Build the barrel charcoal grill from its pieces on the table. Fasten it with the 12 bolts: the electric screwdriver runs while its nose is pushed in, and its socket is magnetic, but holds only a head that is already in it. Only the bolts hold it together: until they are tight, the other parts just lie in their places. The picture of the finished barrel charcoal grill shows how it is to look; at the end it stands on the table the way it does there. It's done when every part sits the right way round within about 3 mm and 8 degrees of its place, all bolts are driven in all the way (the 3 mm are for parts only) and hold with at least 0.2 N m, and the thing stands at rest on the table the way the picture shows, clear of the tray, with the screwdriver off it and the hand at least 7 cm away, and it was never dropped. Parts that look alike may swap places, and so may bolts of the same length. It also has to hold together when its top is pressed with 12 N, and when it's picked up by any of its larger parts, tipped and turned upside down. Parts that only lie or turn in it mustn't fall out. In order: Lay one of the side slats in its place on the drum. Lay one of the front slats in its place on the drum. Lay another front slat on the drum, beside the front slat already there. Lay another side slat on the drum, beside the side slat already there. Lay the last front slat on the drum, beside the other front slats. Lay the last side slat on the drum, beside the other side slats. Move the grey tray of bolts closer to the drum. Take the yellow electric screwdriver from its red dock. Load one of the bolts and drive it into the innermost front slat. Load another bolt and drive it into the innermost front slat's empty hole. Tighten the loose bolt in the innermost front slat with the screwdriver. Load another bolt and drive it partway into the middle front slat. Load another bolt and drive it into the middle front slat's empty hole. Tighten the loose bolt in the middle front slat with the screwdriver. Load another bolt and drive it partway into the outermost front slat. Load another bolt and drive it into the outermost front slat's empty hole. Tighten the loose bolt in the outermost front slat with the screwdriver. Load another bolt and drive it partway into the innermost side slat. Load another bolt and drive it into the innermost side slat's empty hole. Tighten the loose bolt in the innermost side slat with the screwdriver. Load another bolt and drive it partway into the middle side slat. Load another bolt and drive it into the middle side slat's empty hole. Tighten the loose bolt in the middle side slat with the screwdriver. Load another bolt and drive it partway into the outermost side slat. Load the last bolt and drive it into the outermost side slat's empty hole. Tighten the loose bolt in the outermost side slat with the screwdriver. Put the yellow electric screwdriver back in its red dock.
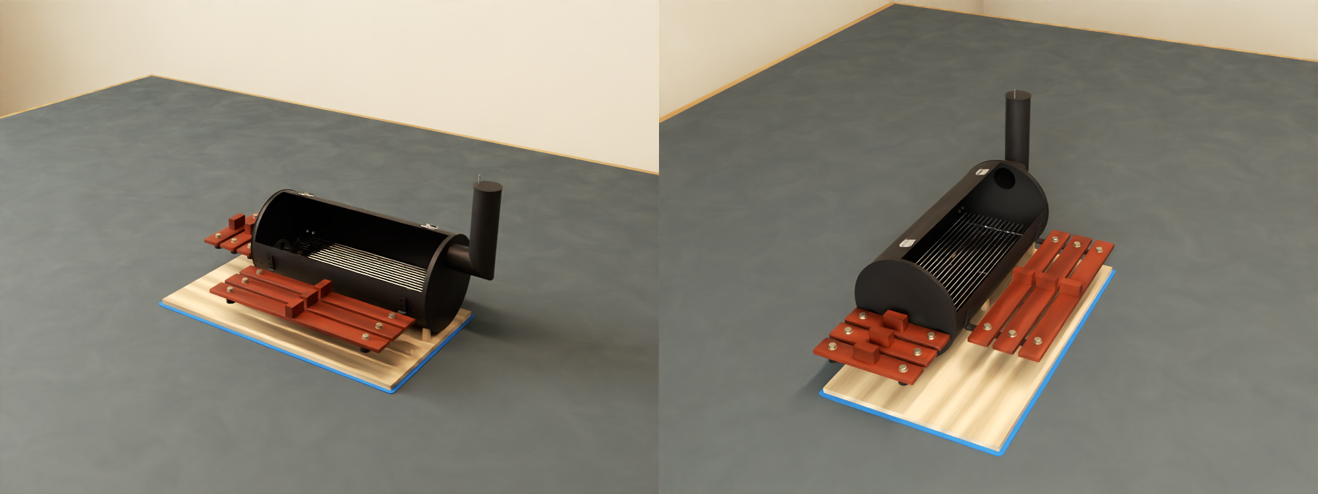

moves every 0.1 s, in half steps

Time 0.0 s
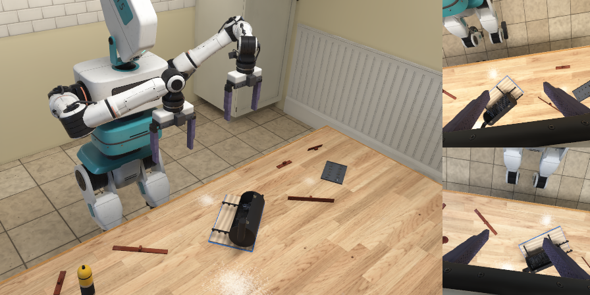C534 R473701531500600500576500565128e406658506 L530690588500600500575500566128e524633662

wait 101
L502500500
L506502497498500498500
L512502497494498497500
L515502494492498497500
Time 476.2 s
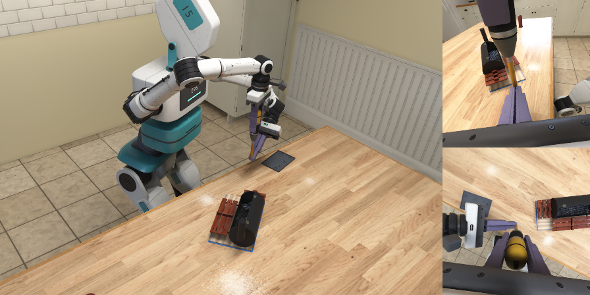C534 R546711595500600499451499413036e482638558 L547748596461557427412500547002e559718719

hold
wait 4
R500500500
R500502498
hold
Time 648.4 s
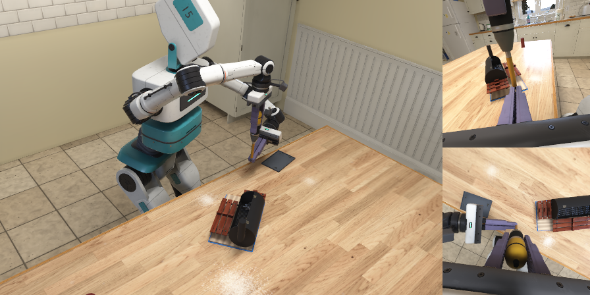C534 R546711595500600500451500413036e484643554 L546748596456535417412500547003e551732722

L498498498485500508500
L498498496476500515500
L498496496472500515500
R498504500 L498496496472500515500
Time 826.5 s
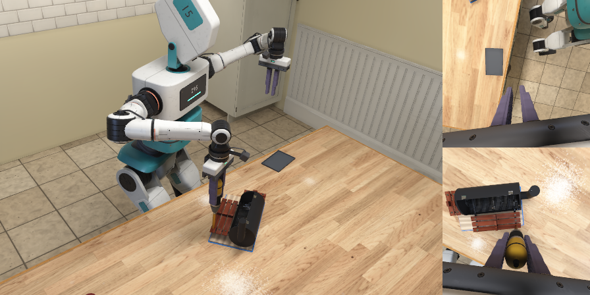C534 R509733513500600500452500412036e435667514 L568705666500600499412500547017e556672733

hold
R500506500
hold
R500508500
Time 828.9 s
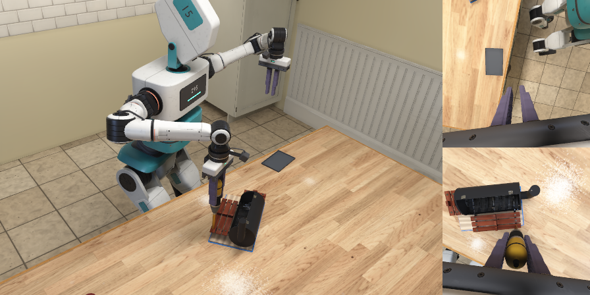C534 R509734513500600500452500412036e434667514 L568705666500600499412500547017e556672733

R500496500
hold
hold
hold
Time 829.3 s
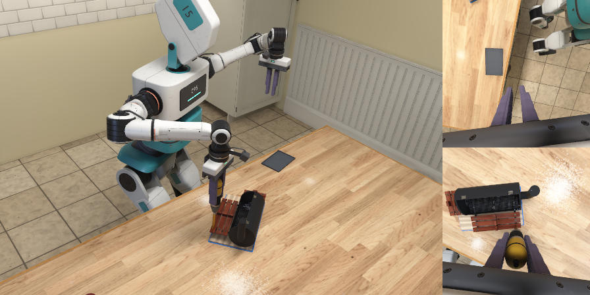C534 R509733513500600500452500412036e435667514 L568705666500600499412500547017e556672733

hold
hold
hold
hold
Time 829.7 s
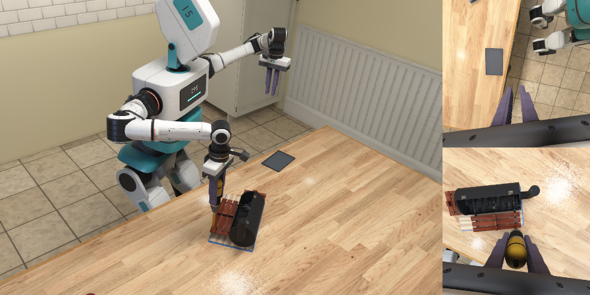C534 R509733513500600500452500412036e435667514 L568705666500600499412500547017e556672733

hold
hold
hold
hold
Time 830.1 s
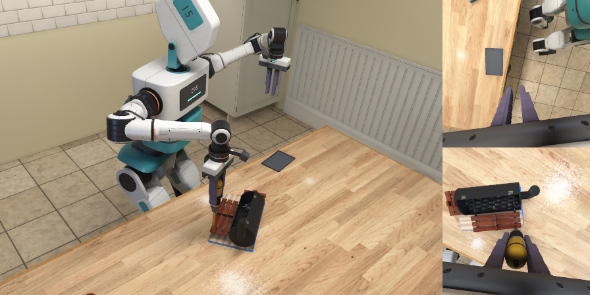C534 R509733513500600500452500412036e435667514 L568705666500600499412500547017e556672733

hold
R500488502
R501472506
R505442522
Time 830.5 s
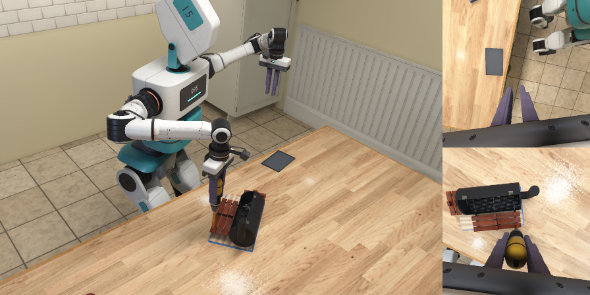C534 R509731514499600500452500412036e435666514 L568705666500600499412500547017e556672733

R509426539e512464515
R513436561
R517456578
R521478588
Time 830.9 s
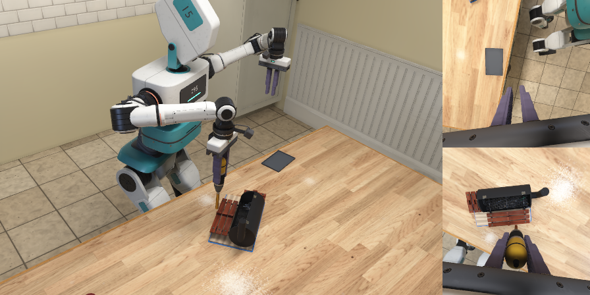C534 R512718526499600500452499413036e439659518 L568705666500600499412500547017e556673733

R523496590
R522520586e536480516
R521538576
R515544557
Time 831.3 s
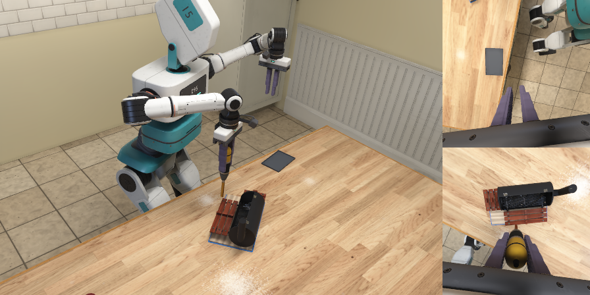C534 R516721543499600499452499412036e447655521 L568705666500600499412500547017e556673732

R510542537
R506534519
R503526512
R500516504
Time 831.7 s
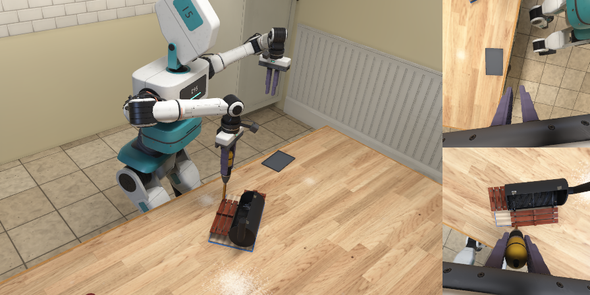C534 R519730551499600500452500412036e451657521 L568705666500600499412500547017e556673732

hold
hold
hold
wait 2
R502498498
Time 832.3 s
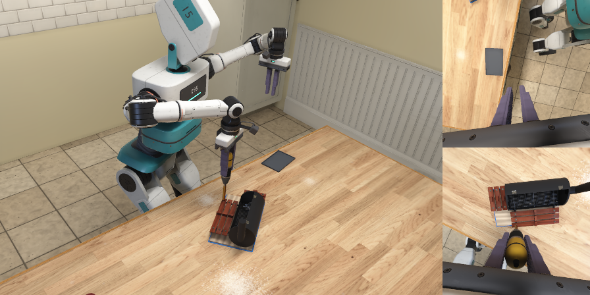C534 R519731551499600500452500412036e451657521 L568705666500600499412500547017e556673733

hold
hold
R500498500
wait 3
R500500500
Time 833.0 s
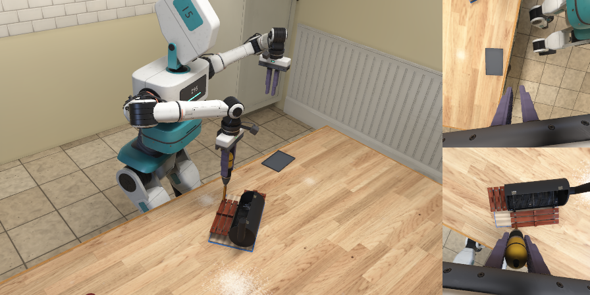C534 R519731550499600500452500412036e451657521 L568705666500600499412500547017e556673733

R500504500
R500506500
R498506500
R500506500
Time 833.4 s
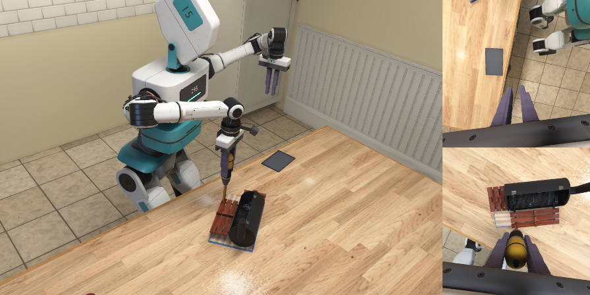C534 R519732550499600500452500412036e451657520 L568705666500600499412500547017e556673733

R500510498
hold
hold
hold
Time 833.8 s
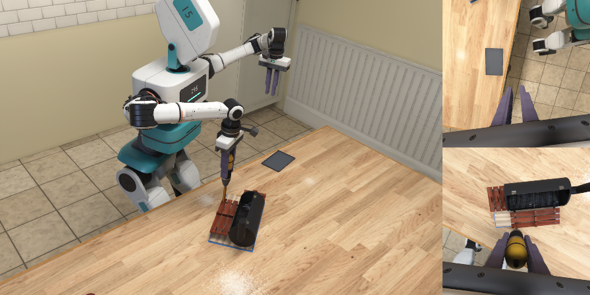C534 R519733550499600500452500412036e451658520 L568705666500600499412500547017e556673733

hold
R502504500
hold
R500504500
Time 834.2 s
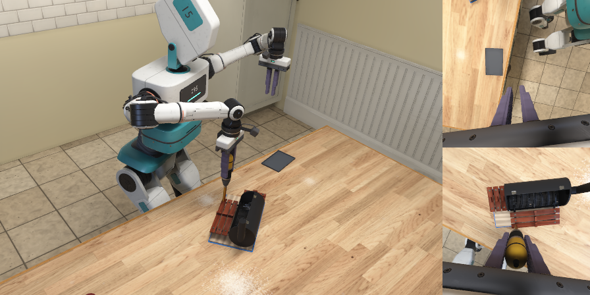C534 R519733550499600500452499412036e452658520 L568705666500600499412500547017e556673733

R498504498
R498502498
R500498500
R500498500
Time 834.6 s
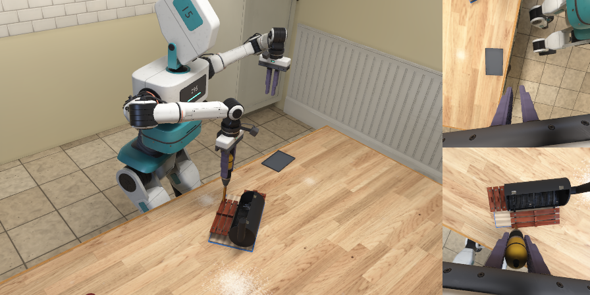C534 R519732550499600500452500412036e451658520 L568705666500600499412500547017e556673733

hold
hold
hold
hold
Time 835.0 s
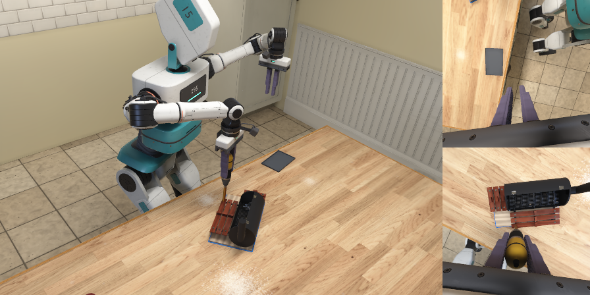C534 R519732550500600500452500412036e451658520 L568705666500600499412500547017e556673733

hold
R498502500
R498506500
R498508500
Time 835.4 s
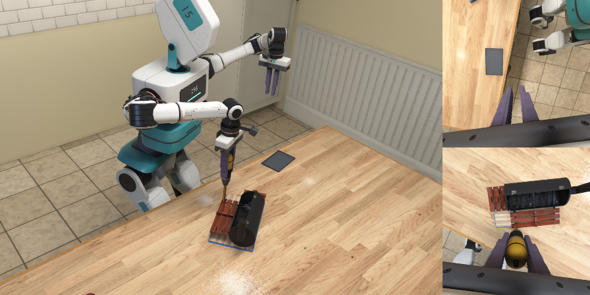C534 R519733550500600500452500412036e451658520 L568705666500600499412500547017e556673733

R500510500
hold
hold
hold
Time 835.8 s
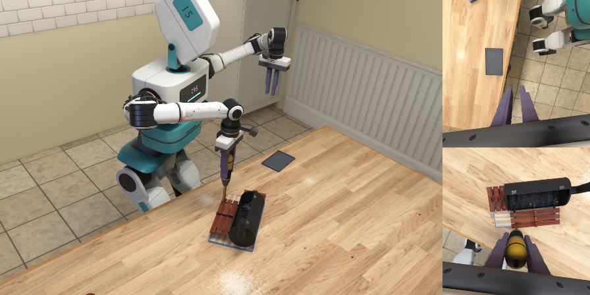C534 R519733550500600500452500412036e451658520 L568705666500600499412500547017e556673733

R500506498
R500506500
hold
hold
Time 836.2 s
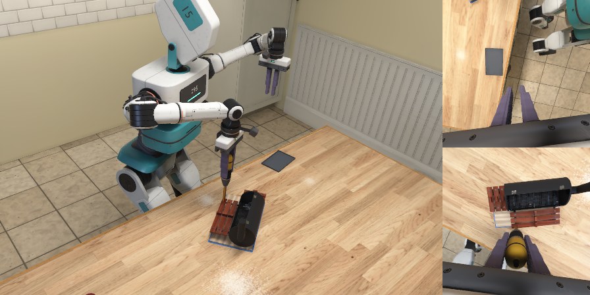C534 R519733550500600500452500412036e451658520 L568705666500600499412500547017e556673733

R500506500
hold
hold
hold
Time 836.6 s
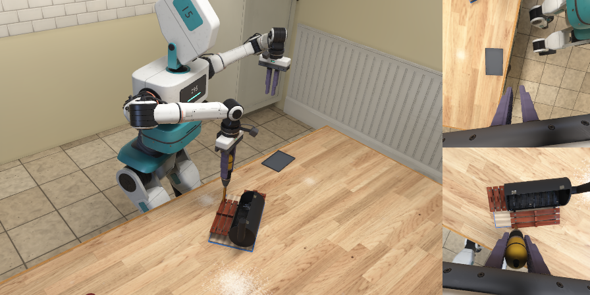C534 R519733550500600500452500412036e451658520 L568705666500600499412500547017e556673733

hold
R500506500
hold
hold
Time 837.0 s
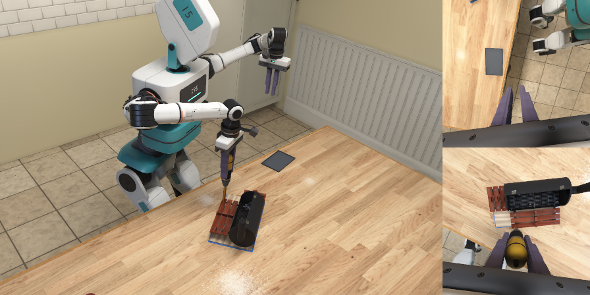C534 R519733550500600500452500412036e451658520 L568705666500600499412500547017e556673733

R500506500
hold
hold
hold
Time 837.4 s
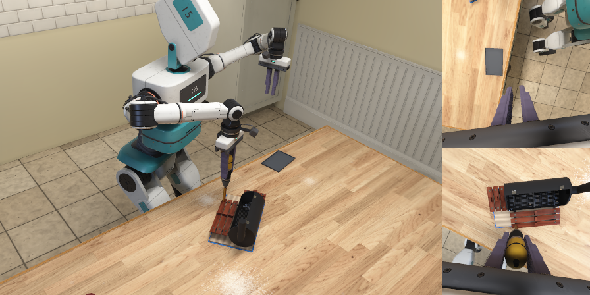C534 R519733550500600500452499412036e451658520 L568705666500600499412500547017e556673733

R500506500
hold
R498506498
hold
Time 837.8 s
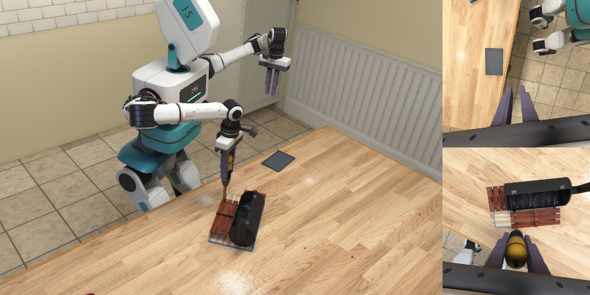C534 R519734550500600500452500412036e451658520 L568705666500600499412500547017e556673733

R500506500
hold
hold
R500500500
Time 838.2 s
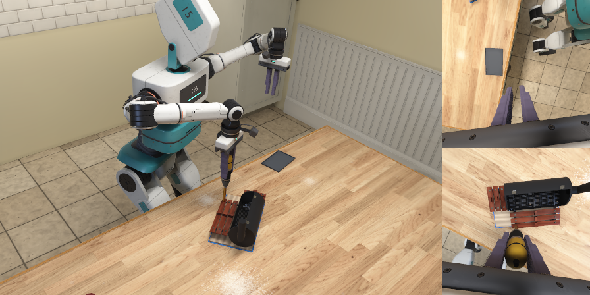C534 R519734550500600500452500412036e451658520 L568705666500600499412500547017e556673733

R500496500
R500496500
hold
hold
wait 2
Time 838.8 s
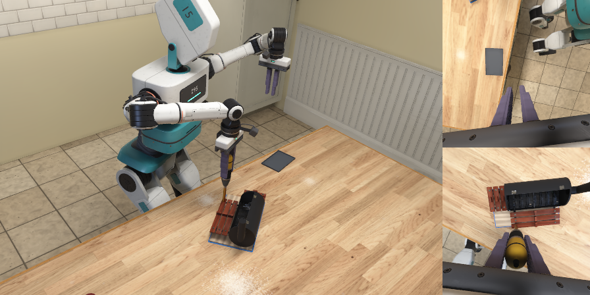C534 R519733550500600500452500412036e451658520 L568705666500600499412500547017e556673733

hold
hold
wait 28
R500496500
R500484498
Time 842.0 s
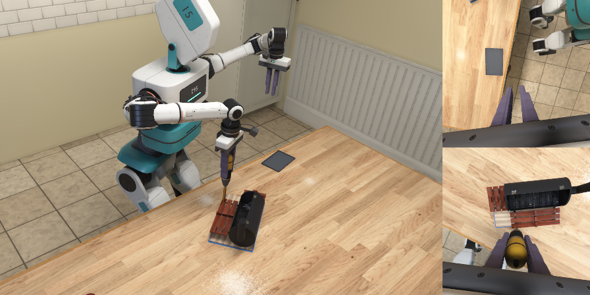C534 R519733550500600500452500412036e451658520 L568705666500600499412500547017e556673733

R500470498e495484507
R500454500
R500446502
R500434498
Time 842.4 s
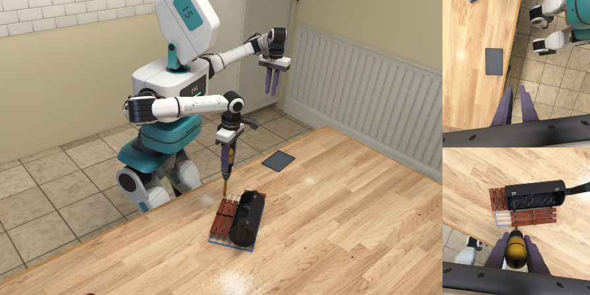C534 R519726550500600500452500412036e450655522 L568705666500600499412500547017e556673733

R500426496
R498424498
R496430500
R498446502
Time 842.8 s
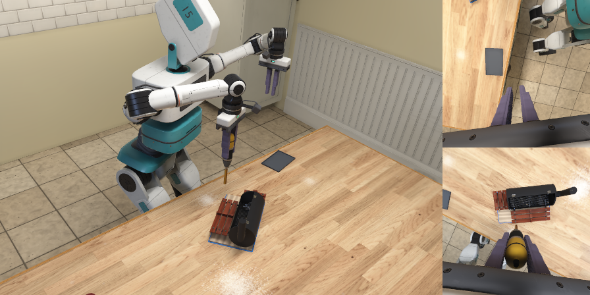C534 R518710549500600500452500413036e449650524 L568705666500600499412500547017e556673733

R500462502e499482512
R500482502
hold
R500498500
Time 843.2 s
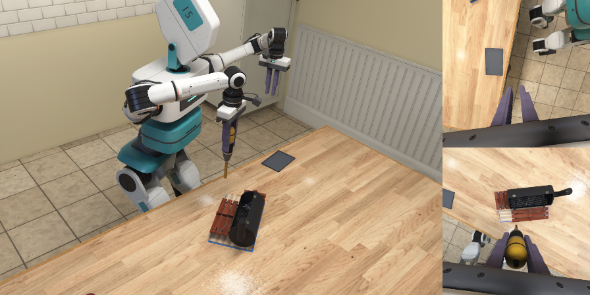C534 R518704550499600500452500413036e449648526 L568705666500600499412500547017e556673733

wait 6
R500498500
hold
hold
hold
hold
R502498502 L498500502 B500500504
R507498505500498500500 L499500508500498500500e493496509 B500500511
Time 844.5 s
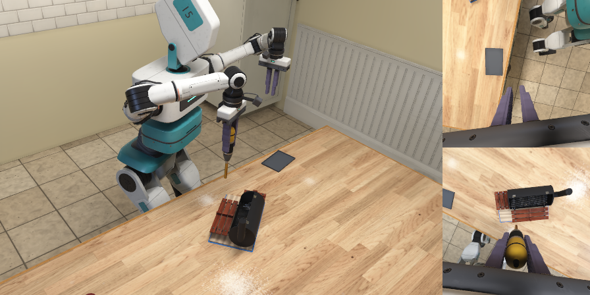C534 R519704550500600500452500412036e450648526 L567705666500600499412500547017e555673733

R514496512500496500500 L498500518500496500500 B500500520
R520496518498494500500 L495500527500494500500e483498524 B500500529
R524498519498492500500 L492500531500492500500 B500500538
R525498521500492500500 L490500531500492500500e479500527 B500500546
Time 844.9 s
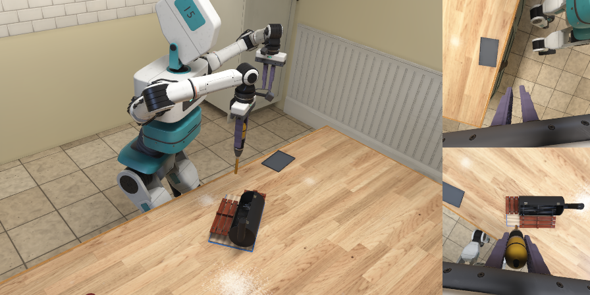C534 R531704560499600499464499407036e464647529 L564705681500600499406500535017e544672746

R523496521500492498500 L489500529500494500500 B500500553
R519498522500492498500 L489498527500494500500e479500523 B500500559
R515498520500494500500 L489500525500494500500 B500500565
R512498519500496500500 L490500521500494500500e478498515 B500500570
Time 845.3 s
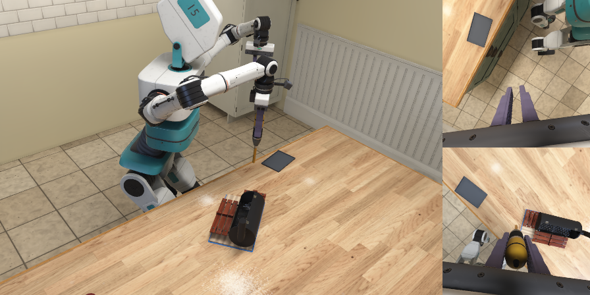C534 R547704577500600499483499401036e490646536 L555705703500600499401501516017e520673765

R510498519500496500500 L490500519500494500500 B500500575
R508496515500496500500 L488498516500496500500 B500500578
R506496513500496500500 L489500511500496500500e487496506 B500500579
R503498510 L493500507 B500500580
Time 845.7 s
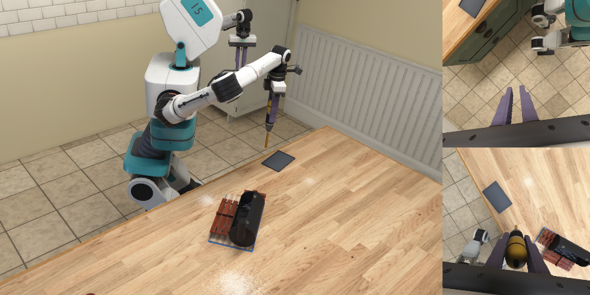C534 R562704605499600499510499400036e517646552 L536705729501600499401501489017e485673780

R500498504502498498500 B500500580
B500500578
R500496498500500500500 L502500498 B500500576
R499496494500502500500 L504500498 B500500573
